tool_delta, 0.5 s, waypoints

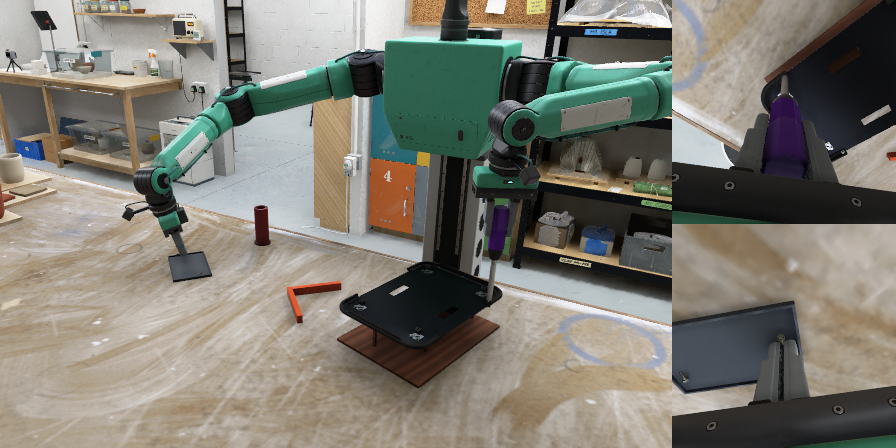R -409 625 1327, 24 97 9, -36 0 93, 2. L 316 407 969, 0 100 5, -100 0 5, 29. Base. Camera 650, 0 38 92, 100 -1 0

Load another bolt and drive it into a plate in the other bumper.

R470470473498513478501 L500499507500500500471 B500500500
